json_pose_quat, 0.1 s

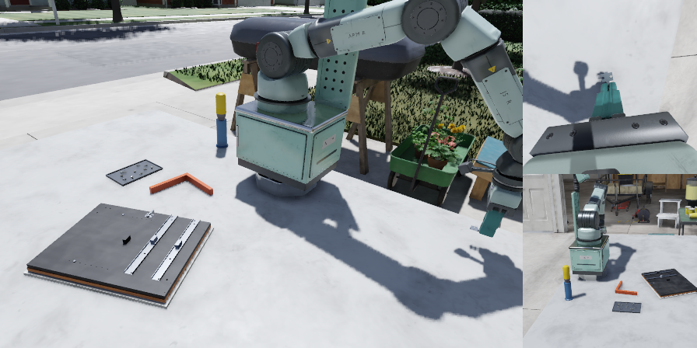R -48 542 52, 0 0 -100, -100 -8 0, 2. Camera 778 489 527, -70 -53 -48, -61 79 3
{"arm": {"position": [-0.048, 0.542, 0.052], "rotation": [0.000, -0.736, 0.677, -0.001], "gripper": 0.002}}

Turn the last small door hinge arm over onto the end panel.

{"arm": {"position": [-0.020, 0.508, 0.064], "rotation": [-0.001, -0.733, 0.680, -0.006], "gripper": 0.000}}
